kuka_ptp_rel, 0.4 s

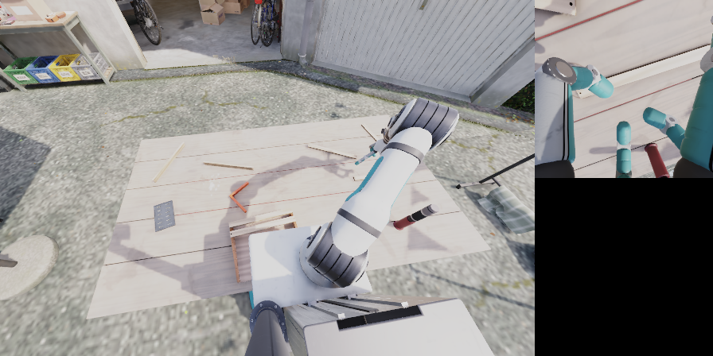R joints 45 53 77 -10 44 123, 510 -498 894, -1 -17 -99, -95 -31 7, 46, tips 0 -31 132, 113 -36 129, 18 25 133, -18 25 133, -112 -37 129. Torso joints 723. Base. Head -8 58. Camera 11 174 1655, 52 -7 -85, -14 -99 0

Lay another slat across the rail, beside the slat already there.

PTP_REL {A1 3.64, A2 8.67, A3 -11.83, A4 -6.44, A5 -1.42, A6 14.50}
GRIP(45.7)
